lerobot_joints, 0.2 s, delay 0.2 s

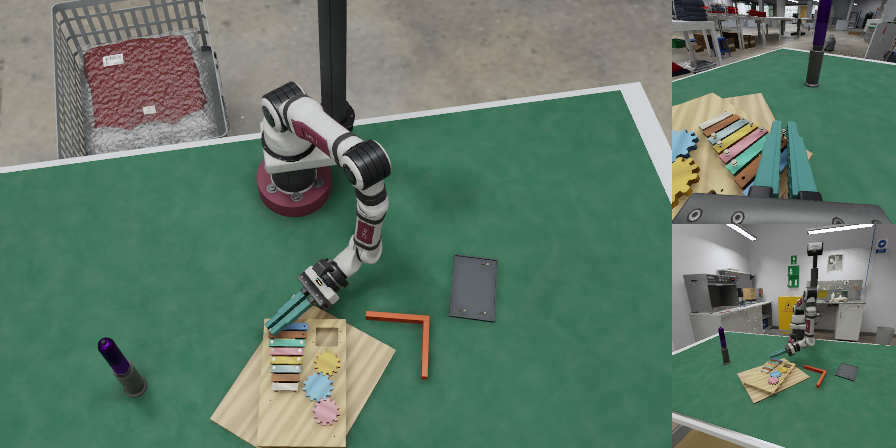R joints -25 60 125 -121 87 -18, 366 -89 63, 45 -84 -29, -89 -46 -5, 6. Camera 978 -49 1504, -50 7 -87, 16 99 -1
{"j1.pos": -24.5, "j2.pos": 59.6, "j3.pos": 124.8, "j4.pos": -120.8, "j5.pos": 87.3, "j6.pos": -18.2, "grip.pos": 8}

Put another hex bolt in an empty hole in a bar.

{"j1.pos": -24.6, "j2.pos": 60.4, "j3.pos": 124.4, "j4.pos": -121.1, "j5.pos": 87.7, "j6.pos": -17.3, "grip.pos": 0}
